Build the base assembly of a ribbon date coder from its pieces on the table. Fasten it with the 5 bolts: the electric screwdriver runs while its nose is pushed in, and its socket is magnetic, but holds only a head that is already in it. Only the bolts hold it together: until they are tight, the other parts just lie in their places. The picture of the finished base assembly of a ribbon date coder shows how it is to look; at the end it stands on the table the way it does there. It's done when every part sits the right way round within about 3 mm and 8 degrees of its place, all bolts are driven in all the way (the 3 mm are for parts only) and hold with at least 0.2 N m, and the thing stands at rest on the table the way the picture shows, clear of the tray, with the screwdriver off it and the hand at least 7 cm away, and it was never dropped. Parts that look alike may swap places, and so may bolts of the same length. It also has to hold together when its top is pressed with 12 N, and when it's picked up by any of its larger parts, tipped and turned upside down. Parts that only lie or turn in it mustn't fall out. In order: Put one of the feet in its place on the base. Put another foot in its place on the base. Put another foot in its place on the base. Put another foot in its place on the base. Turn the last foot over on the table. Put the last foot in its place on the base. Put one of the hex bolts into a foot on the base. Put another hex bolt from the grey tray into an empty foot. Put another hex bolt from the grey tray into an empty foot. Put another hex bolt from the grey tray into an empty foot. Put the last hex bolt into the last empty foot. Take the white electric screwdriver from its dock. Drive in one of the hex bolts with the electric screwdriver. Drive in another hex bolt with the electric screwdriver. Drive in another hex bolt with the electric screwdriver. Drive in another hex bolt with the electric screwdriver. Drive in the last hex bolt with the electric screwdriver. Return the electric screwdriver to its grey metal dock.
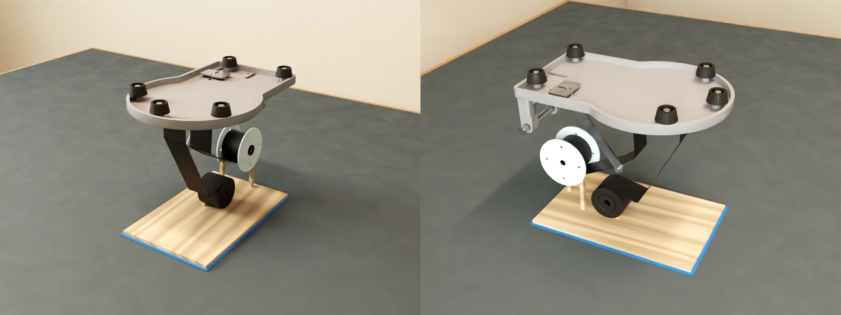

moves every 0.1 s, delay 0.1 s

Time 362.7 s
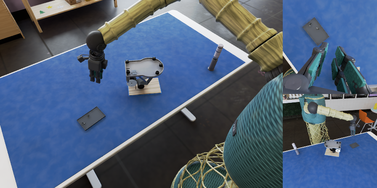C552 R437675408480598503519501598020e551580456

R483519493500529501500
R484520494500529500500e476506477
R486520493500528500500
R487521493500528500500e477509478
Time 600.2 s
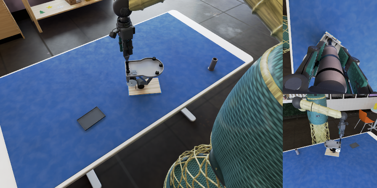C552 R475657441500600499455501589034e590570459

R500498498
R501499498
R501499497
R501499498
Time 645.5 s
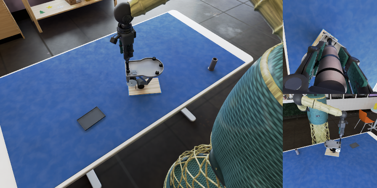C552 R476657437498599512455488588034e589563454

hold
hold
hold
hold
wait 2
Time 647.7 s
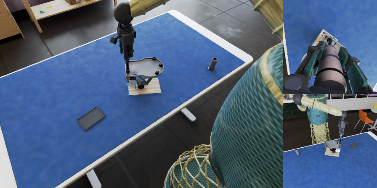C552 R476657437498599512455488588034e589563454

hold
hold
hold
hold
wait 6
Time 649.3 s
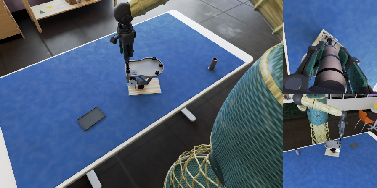C552 R476657437498599512455488588034e589563454

hold
hold
hold
hold
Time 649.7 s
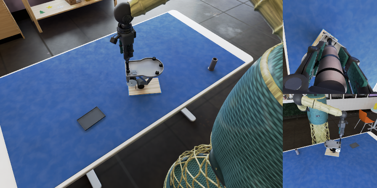C552 R476657437498599512455488588034e589563454

hold
hold
hold
hold
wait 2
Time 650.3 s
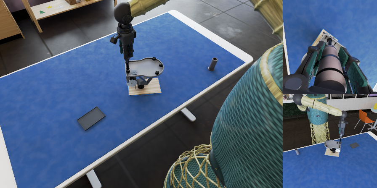C552 R476657437498599512455488588034e589563454

hold
hold
hold
hold
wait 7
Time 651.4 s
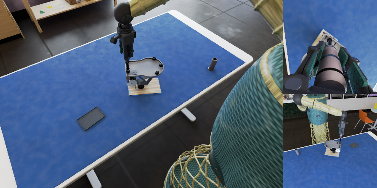C552 R476657437498599512455488588034e589563454

hold
hold
hold
hold
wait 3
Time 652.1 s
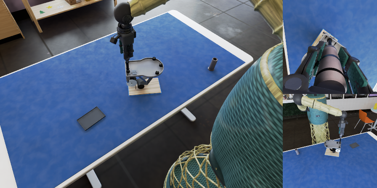C552 R476657437498599512455488588034e589563454

hold
hold
hold
hold
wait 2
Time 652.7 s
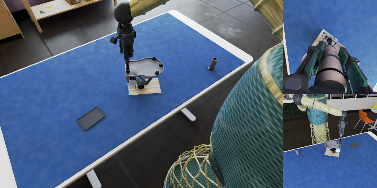C552 R476657437498599512455488588034e589563454

hold
hold
hold
hold
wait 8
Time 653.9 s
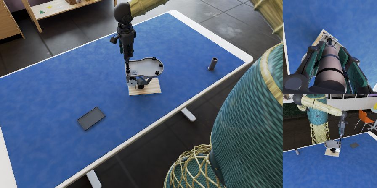C552 R476657437498599512455488588034e589563454

hold
hold
hold
hold
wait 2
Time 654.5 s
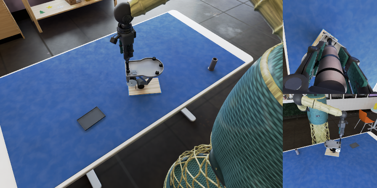C552 R476657437498599512455488588034e589563454

hold
hold
hold
hold
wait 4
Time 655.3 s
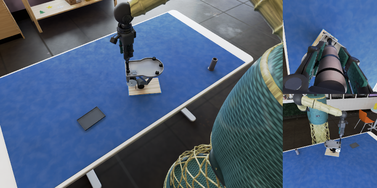C552 R476657437498599512455488588034e589563454

hold
hold
hold
hold
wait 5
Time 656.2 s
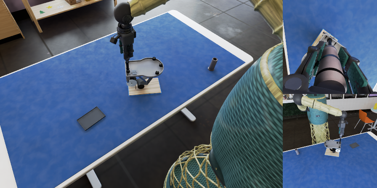C552 R476657437498599512455488588034e589563454

hold
hold
hold
hold
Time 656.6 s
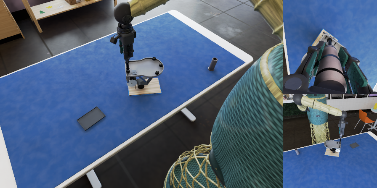C552 R476657437498599512455488588034e589563454

hold
hold
hold
hold
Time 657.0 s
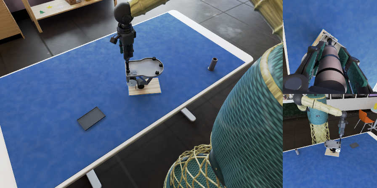C552 R476657437498599512455488588034e589563454

hold
hold
hold
hold
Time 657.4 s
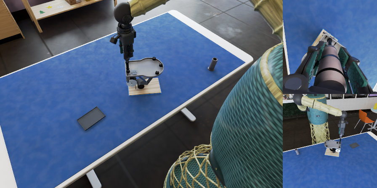C552 R476657437498599512455488588034e589563454

hold
hold
hold
hold
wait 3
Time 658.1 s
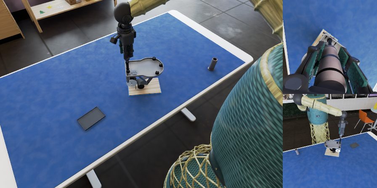C552 R476657437498599512455488588034e589563454

hold
hold
hold
hold
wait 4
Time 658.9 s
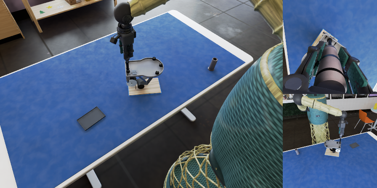C552 R476657437498599512455488588034e589563454

hold
hold
hold
hold
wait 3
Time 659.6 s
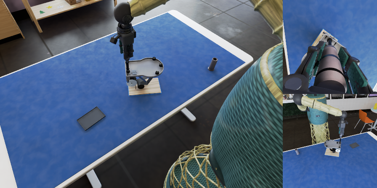C552 R476657437498599512455488588034e589563454

hold
hold
hold
hold
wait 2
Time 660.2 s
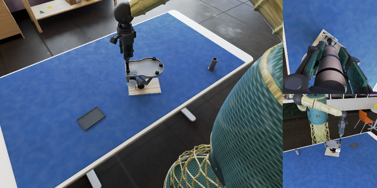C552 R476657437498599512455488588034e589563454

hold
hold
hold
hold
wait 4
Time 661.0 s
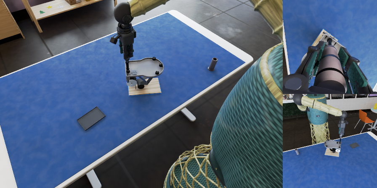C552 R476657437498599512455488588034e589563454

hold
hold
hold
hold
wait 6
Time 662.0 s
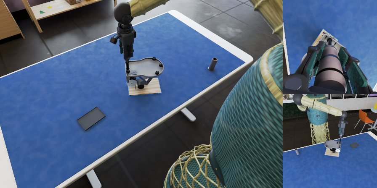C552 R476657437498599512455488588034e589563454

hold
hold
hold
hold
hold
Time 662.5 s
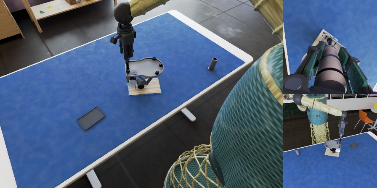C552 R476657437498599512455488588034e589563454

hold
hold
hold
hold
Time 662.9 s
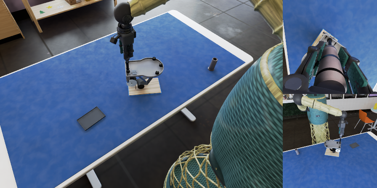C552 R476657437498599512455488588034e589563454

hold
hold
hold
hold
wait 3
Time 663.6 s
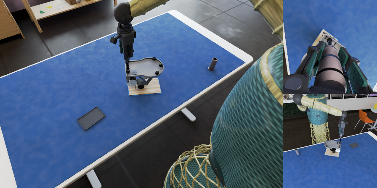C552 R476657437498599512455488588034e589563454

hold
hold
hold
hold
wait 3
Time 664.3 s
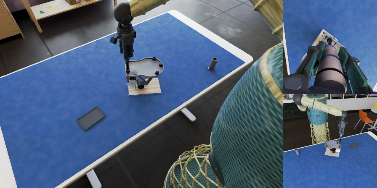C552 R476657437498599512455488588034e589563454

hold
hold
hold
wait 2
R500498500499500500500
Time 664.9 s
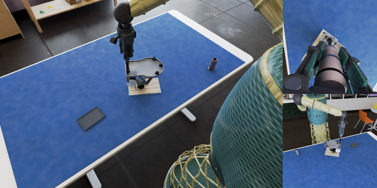C552 R476657437498599512455488588034e589563454

R500498501498500500500
R500499502498500500500
R500499502498500500500
R500498502498500500500
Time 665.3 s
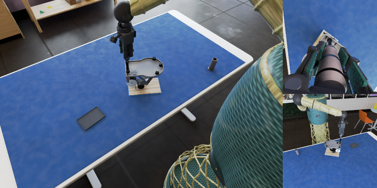C552 R476657437498599510455490589034e589564455

R500498502498501500500
R500499502498501499500
R500499502498500499500
R500499501498500500500
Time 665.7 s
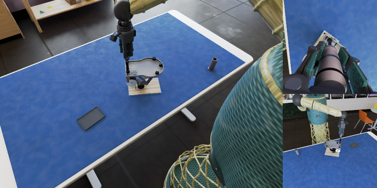C552 R475657438498600507455493589034e590565456

R500499501498500500500
R500498501498500500500
R500498502498500500500
R500499502498500500500
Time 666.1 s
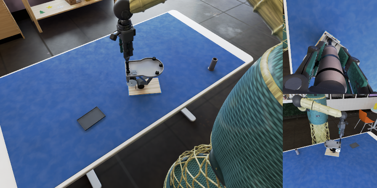C552 R475657439499600504455496589034e590567457

R500499501498500500500e501508504
R500498501498500500500
R500498502498500500500
hold
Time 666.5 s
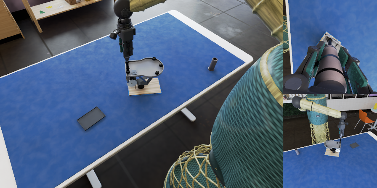C552 R475657440499600501455499589034e591569459

hold
R500499499
hold
hold
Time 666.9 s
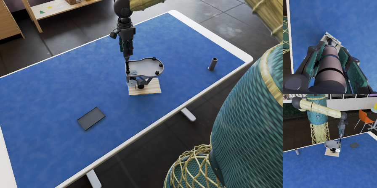C552 R475657440499600500455500589034e591570459

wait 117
R501500500
hold
R501500500
hold
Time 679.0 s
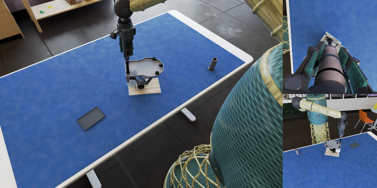C552 R475658440499600500455500589034e591570459

R500500500
R500500500
R500500499
R500500499
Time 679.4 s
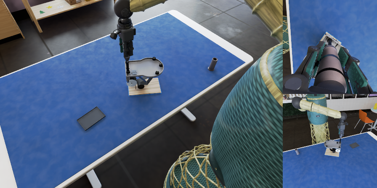C552 R475658440499600500455500589034e591570459

hold
R500500500
R500501500
hold
R500502500
hold
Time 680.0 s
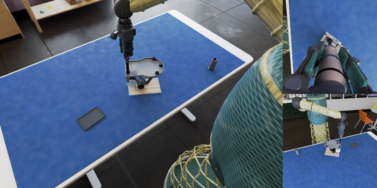C552 R475659440499600499455500589034e591570459

R500502500
hold
hold
hold
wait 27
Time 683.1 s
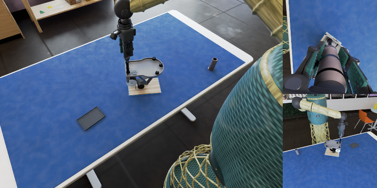C552 R475659440499600499455500589034e591570459

hold
hold
hold
hold
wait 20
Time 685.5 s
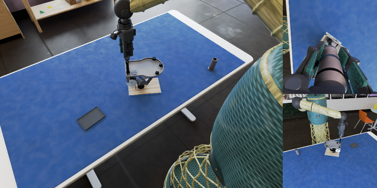C552 R475659440499600499455500589034e591570459

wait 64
R500502500
hold
R500503500
hold
hold
hold
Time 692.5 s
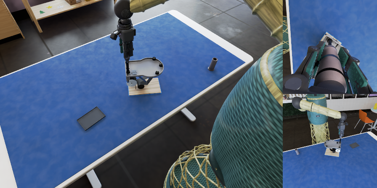C552 R475659440499600499455500589034e591570459

R500503500
hold
hold
R500503500
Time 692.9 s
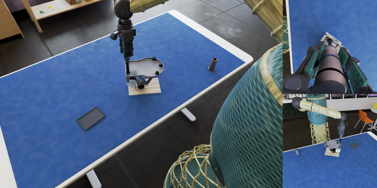C552 R475659440499600499455500589034e591570459

hold
hold
R500503500
R500504500
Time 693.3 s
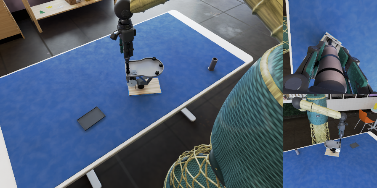C552 R475659440499600499455500589034e591571459

hold
hold
R500503500
hold
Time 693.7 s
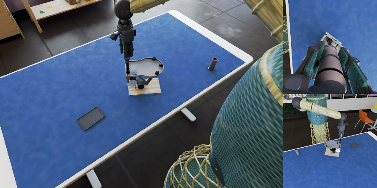C552 R475660440499600499455500589034e591571459

R500503500
R500504500
hold
hold
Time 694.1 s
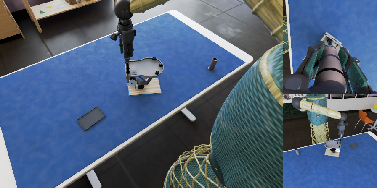C552 R475660440499600499455500589034e591571459

R500503500500500499500
R500504500
R500504500
hold
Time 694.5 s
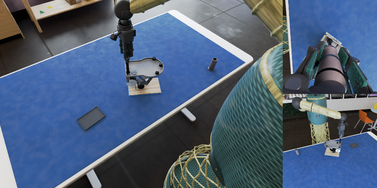C552 R475660440499600499455500589034e591571459

R500503500
hold
hold
R500504500
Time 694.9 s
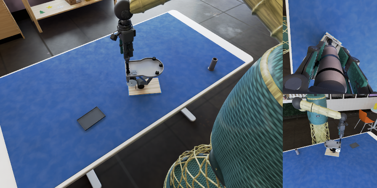C552 R475660440499600499455500589034e591571459

hold
hold
R500503499
hold
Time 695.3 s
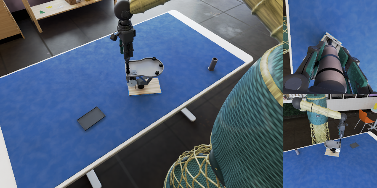C552 R475660440499600499455501589034e591571459

R500503499
hold
hold
hold
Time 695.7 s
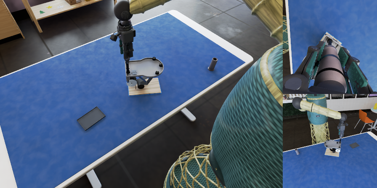C552 R475661440499600499455500589034e590571459

hold
hold
hold
hold
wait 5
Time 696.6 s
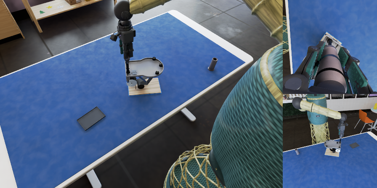C552 R475661440499600499455500589034e590571459

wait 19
R500496500
R500486500
R508476500e511489502
R519466499
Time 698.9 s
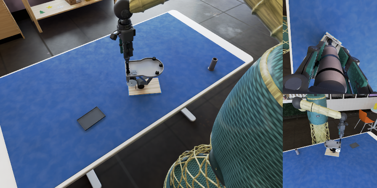C552 R475659440499600499455501589034e591570459

R534468500
R545476499e543480512
R552485499
R554492499
